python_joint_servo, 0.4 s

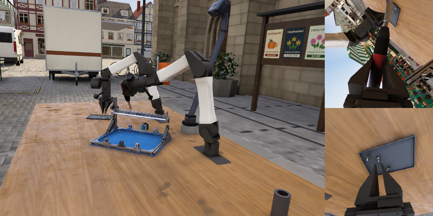R joints -23 19 101 60 90 96, 402 -395 40, 0 0 -100, 87 -49 0, 13. L joints 60 12 108 -16 94 42, 320 -181 203, 55 -80 -24, 54 56 -63, 31. Camera 655 1112 408, -39 -90 -21, -92 39 5
right.servo_j([-0.395, 0.333, 1.759, 1.054, 1.571, 1.683])
right.gripper.move(0.013)
left.servo_j([1.044, 0.204, 1.884, -0.272, 1.642, 0.727])
left.gripper.move(0.031)

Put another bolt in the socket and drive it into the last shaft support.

right.servo_j([-0.396, 0.333, 1.769, 1.042, 1.571, 1.691])
left.gripper.move(0.021)
